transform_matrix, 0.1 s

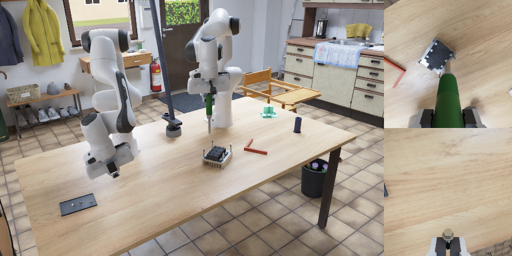R 436 -544 136, 5 23 -97, 15 96 23, 4. L 442 -43 370, 2 -1 -100, -42 -91 0, 30. Camera 1549 -870 845, -76 50 -41, 56 83 -3
right matrix: -0.988 0.149 0.046 0.436 0.156 0.962 0.225 -0.544 -0.011 0.230 -0.973 0.136; gripper: 0.004
left matrix: 0.908 -0.418 0.024 0.442 -0.418 -0.908 -0.007 -0.043 0.024 -0.003 -1.000 0.370; gripper: 0.030

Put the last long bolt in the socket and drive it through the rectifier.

right matrix: -0.918 0.392 0.053 0.456 0.391 0.878 0.278 -0.493 0.063 0.276 -0.959 0.141
left matrix: 0.908 -0.419 0.026 0.474 -0.419 -0.908 -0.016 -0.081 0.030 0.004 -1.000 0.386; gripper: 0.000
